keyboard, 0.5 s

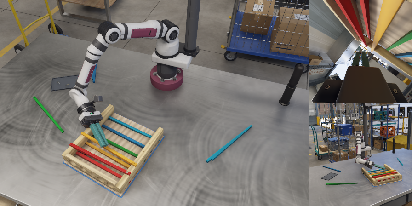R -211 870 610, 49 29 -82, 63 53 56, 6. Camera 1741, -2 73 68, 100 2 0

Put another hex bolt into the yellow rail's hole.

> d90 s43 i6 e11 l26 x6
